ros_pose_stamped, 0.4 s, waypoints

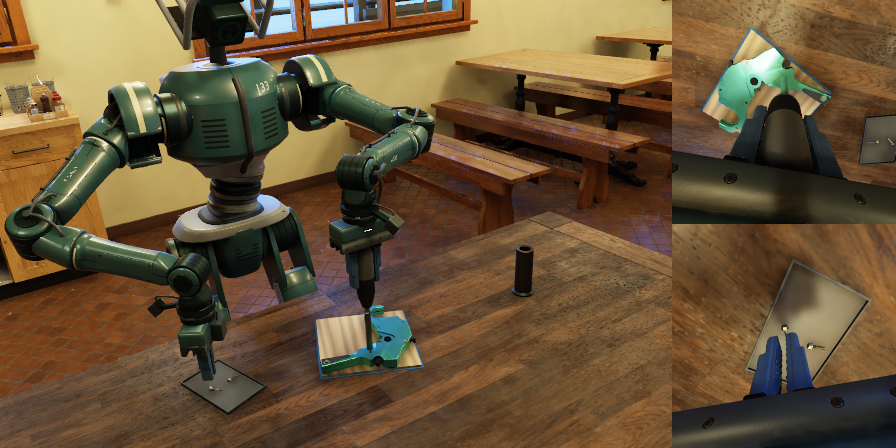R 421 -238 51, 0 0 -100, -84 55 0, 7. L 518 61 196, 0 1 -100, 0 -100 -1, 36. Base. Camera 1383 -445 740, -81 43 -39, 49 87 -7
right_pose: {position: {x: 0.4208, y: -0.2377, z: 0.0509}, orientation: {x: -0.476, y: 0.879, z: 0.001, w: 0.000}}
right_gripper: {position: 0.0067}
left_pose: {position: {x: 0.5182, y: 0.0608, z: 0.1960}, orientation: {x: -1.000, y: 0.000, z: -0.001, w: 0.003}}
left_gripper: {position: 0.0356}
base: {forward: 0.0000, left: 0.0000, turn_left: 0.000}

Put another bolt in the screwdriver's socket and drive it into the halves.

right_pose: {position: {x: 0.4206, y: -0.2378, z: 0.0511}, orientation: {x: -0.476, y: 0.879, z: 0.001, w: 0.000}}
right_gripper: {position: 0.0084}
left_pose: {position: {x: 0.5171, y: 0.0603, z: 0.1875}, orientation: {x: -1.000, y: 0.000, z: -0.001, w: 0.001}}
left_gripper: {position: 0.0004}
